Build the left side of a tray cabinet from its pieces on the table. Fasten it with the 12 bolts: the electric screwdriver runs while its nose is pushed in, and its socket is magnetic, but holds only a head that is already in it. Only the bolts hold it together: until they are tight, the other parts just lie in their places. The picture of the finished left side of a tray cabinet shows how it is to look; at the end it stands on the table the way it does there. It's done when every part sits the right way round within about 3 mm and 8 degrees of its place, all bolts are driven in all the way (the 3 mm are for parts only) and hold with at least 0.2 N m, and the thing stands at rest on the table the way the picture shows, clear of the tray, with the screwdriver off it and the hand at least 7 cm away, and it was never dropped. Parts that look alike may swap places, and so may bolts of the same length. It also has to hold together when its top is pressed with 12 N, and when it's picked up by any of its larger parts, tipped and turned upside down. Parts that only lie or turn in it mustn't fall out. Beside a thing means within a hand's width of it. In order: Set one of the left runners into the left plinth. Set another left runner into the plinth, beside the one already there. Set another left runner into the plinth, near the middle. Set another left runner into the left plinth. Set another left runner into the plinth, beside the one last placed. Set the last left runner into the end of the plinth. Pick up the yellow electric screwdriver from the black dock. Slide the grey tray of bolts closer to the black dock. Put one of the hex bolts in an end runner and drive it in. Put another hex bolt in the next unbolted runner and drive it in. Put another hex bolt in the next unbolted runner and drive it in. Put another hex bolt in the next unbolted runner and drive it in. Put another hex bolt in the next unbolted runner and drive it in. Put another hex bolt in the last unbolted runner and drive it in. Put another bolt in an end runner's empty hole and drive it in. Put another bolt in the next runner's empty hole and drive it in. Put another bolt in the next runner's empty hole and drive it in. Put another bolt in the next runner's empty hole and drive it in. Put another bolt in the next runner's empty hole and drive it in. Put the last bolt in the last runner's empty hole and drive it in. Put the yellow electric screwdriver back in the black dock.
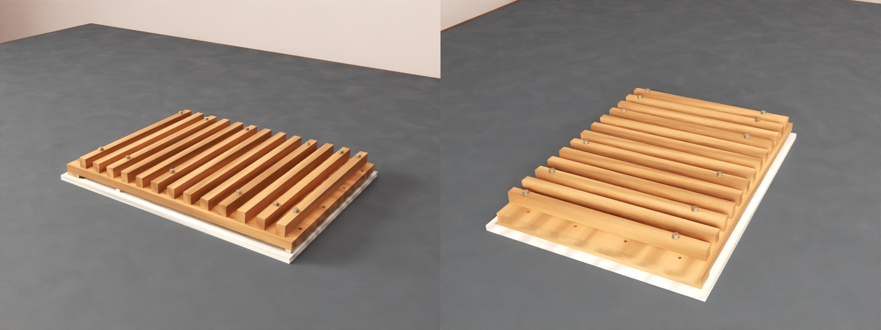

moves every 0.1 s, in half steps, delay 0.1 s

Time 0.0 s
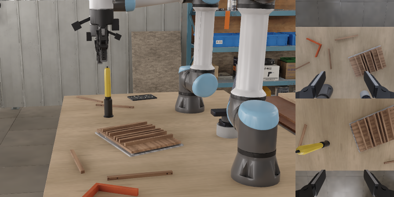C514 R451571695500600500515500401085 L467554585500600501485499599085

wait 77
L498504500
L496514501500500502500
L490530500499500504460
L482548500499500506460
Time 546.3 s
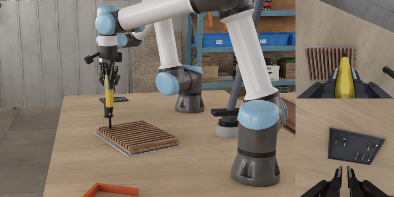C514 R453627804516595474585500553012 L464589653500600500450500587028

hold
hold
hold
hold
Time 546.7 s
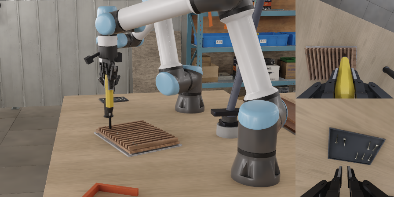C514 R453627804516595474585500553012 L464589653500600500450500587028

hold
L500508500
hold
hold
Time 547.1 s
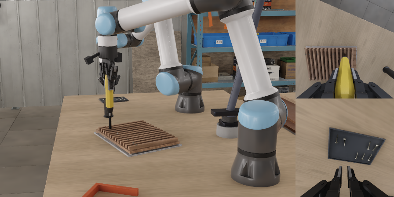C514 R453627804516595474585500553012 L464590653500600500450500587028

hold
hold
hold
hold
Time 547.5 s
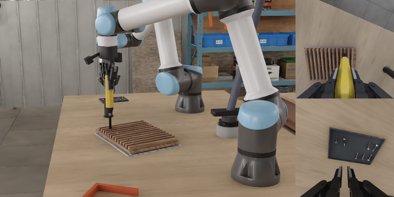C514 R453627804516595474585500553012 L464590653500600500450500587028

hold
hold
hold
L500508500
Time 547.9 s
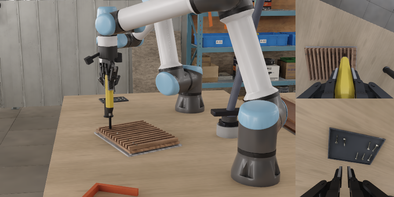C514 R453627804516595474585500553012 L464590653500600500450500587028

hold
L500506500
hold
hold
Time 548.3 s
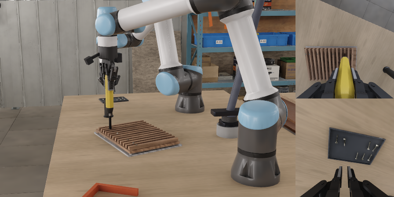C514 R453627804516595474585500553012 L464590653500600500450500587028

hold
L500508500
L500506500
hold
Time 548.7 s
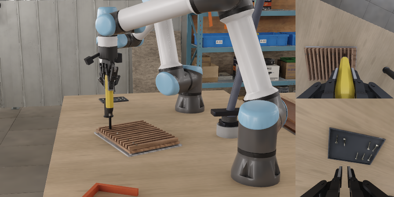C514 R453627804516595474585500553012 L464590653499600500450500587029

L502506500
L502508500
hold
hold
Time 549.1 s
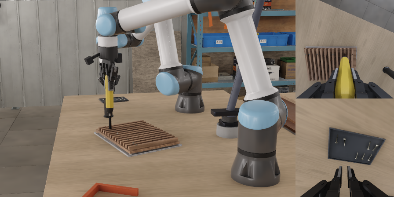C514 R453627804516595474585500553012 L464590653499600500450499587029

hold
hold
hold
hold
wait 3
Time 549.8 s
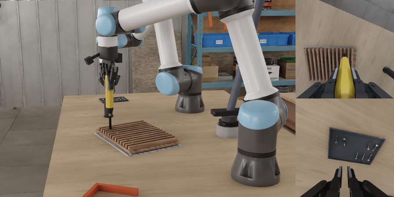C514 R453627804516595474585500553012 L464590653499600500450499587029

hold
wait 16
R498502502498500498500 L500496500
R496504509493500497500 L500474500
R489508518488500492503 L500460500
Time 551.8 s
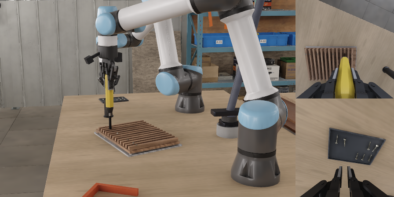C514 R452627805516595473585500553012 L464589653499600500450500587029

R481510530479500488500 L500460500
R475516540472502483500 L504474497
R472520544470502481500 L509484492
R475522538474500483495 L521486482
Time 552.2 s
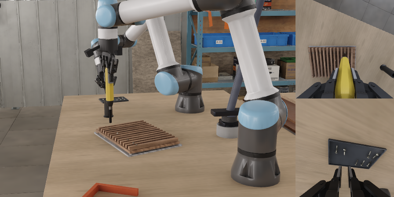C514 R448630812525587458585500552015 L465582653499600500451499587029

R483522528482500489500 L536480466
R489518516489500494500 L552472451
R495512507 L565466438
R500506502 L569466434500498498500
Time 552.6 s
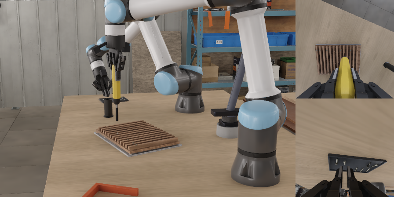C514 R445634817532579448585501552010 L474578644499600501451499587029

L562468441
L552474451498500498500
L536482464
L519490480
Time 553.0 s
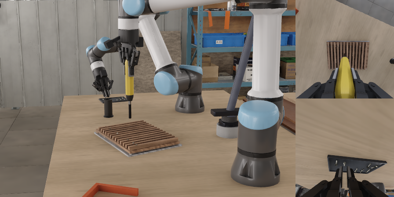C514 R445635817531579448585501552010 L487572632499600500450499587029

L507494493
hold
hold
L500498500
hold
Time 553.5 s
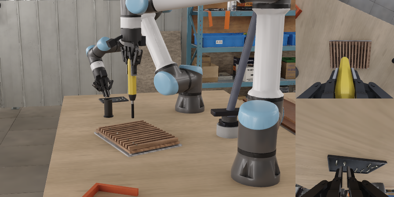C514 R445635817531580448585501553010 L488571631500600500450500587029

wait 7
R500500502
hold
hold
hold
hold
hold
hold
R500502500
R500504500
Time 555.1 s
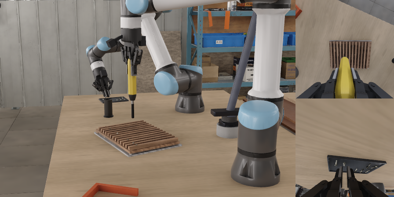C514 R445635817531580448585501553010 L488571631500600500450500587029

hold
R500502500
R500502500
R500504500
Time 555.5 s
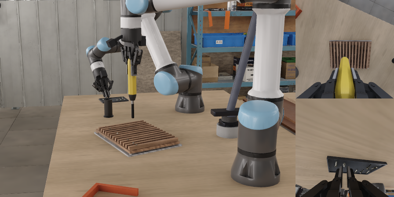C514 R445636817532579448585501553010 L488571631500600500450500587029

hold
R500502500
R498502500
R500504500
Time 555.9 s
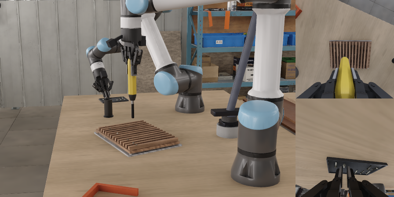C514 R445636817532579448585501553010 L488571631500600500450500587029

hold
R500502500
R498502500
R500504500
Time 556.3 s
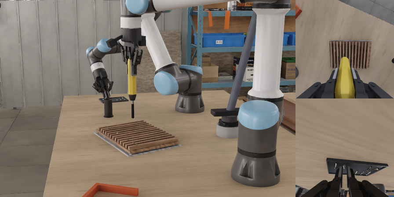C514 R445637817532580448585501553010 L488571631500600500450500587029

hold
R500502500
R500502500
R500504500
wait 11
R500504500500500500496
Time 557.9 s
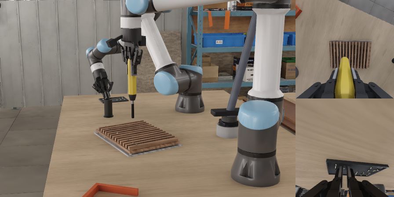C514 R445637817532579448585500552010 L488571631500600500450500587029

hold
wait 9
R500500500
R500494500
R501482494502502500500
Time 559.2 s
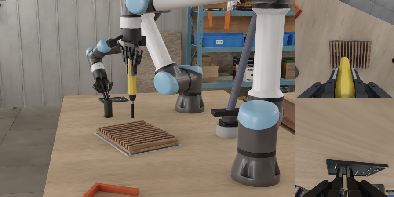C514 R445637817532579448585500553006 L488571631500600500450500587029

R502468487504502497500
R503458473507506495500
R504452456512508489500
R504448438518512486500
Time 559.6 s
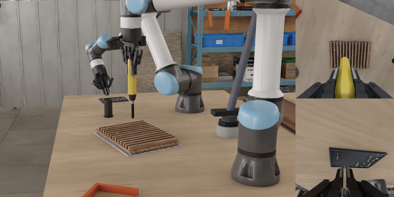C514 R445630813532580450587496549006 L488571631500600500450500587029

R503448422522516486500
R503448412525518483500
R505454409525518483500
R506462405525518483500
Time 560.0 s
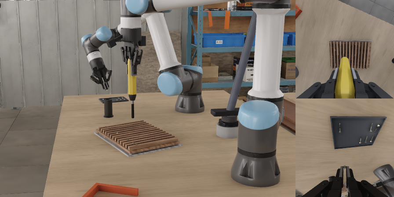C514 R446619795537584460591478536006 L488571631500600500450500587029

R506470403528518484500
R507482401529520484500
R509492400529522484500
R509500400530522486500
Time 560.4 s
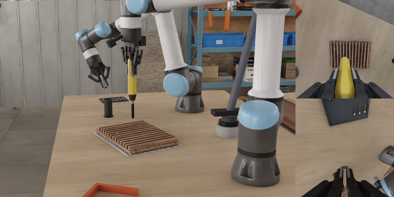C514 R448613774542587473591461516006 L488571631500600500450500587029

R508500393530522488500
R508502395530522488500
R509502398530522488500
R510500396533522490500
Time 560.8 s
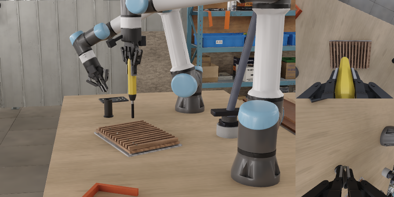C514 R450613751547587487587452490006 L488571631500600500450500587028

R510498394533522492500
R510498394533522492500
R509500398531522494500
R508500396533524493500
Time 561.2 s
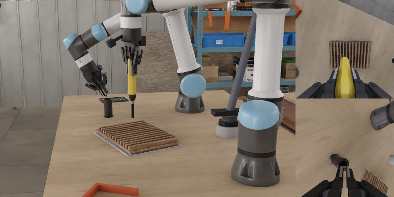C514 R452613728552586501580452464006 L488571631500600500450500587028

R507500399533522493500
R506500397532522496500
R508502393534522497500
R506504393534522497500
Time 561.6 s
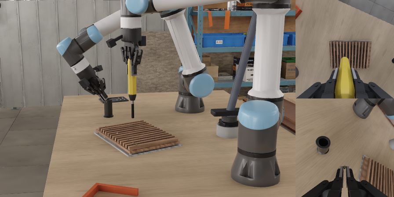C514 R453613705555582514571463440006 L488571631500600500450500587028

R506508393534520497500
R506514397534520497500
R507520401535520499500
R506524407533518500500
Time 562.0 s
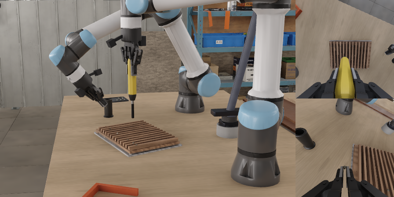C514 R455615682559576527560481422006 L488571631500600500450500587028

R507526413529516501500
R507530431522512500500
R503530453515508501500
R499528474508506500500
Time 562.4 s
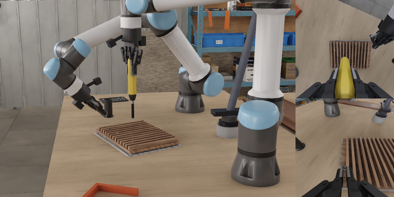C514 R457621664562570536552498414006 L488571631500600500450500587028

R498520492
R500512500
hold
hold
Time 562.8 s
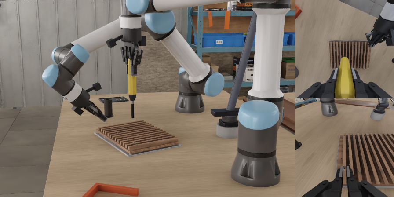C514 R457624662562569536550500413006 L488571631500600500450500587028

hold
hold
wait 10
R498504500
R498508498
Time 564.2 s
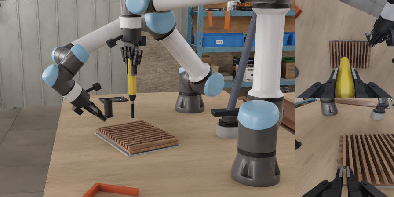C514 R457625662562570536550500413006 L488571631500600500450500587028

R498510498
R500510500
R500510500
R500508500
